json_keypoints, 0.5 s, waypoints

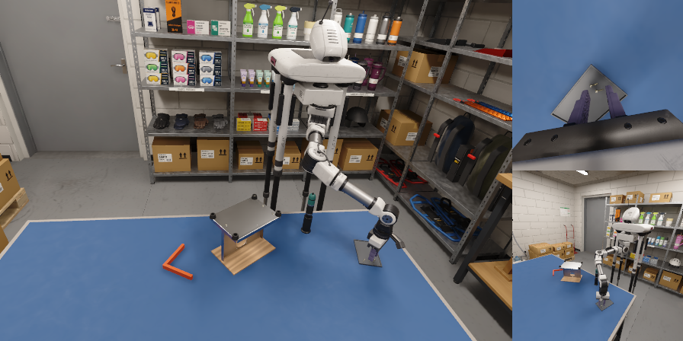R 821 115 794, -1 -1 -100, 62 -79 0, 30. Base. Camera 1638 -561 1700, -85 15 -50, 14 99 7
{"arm": {"points": [822.0, 115.9, 913.8, 805.9, 134.8, 793.8, 836.6, 95.8, 793.8]}, "base": [0.0, 0.0, 0.000]}

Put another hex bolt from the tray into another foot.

{"arm": {"points": [825.8, 123.4, 908.5, 810.7, 143.4, 788.6, 841.2, 104.3, 788.5]}, "base": [-0.1, -0.2, 0.000]}
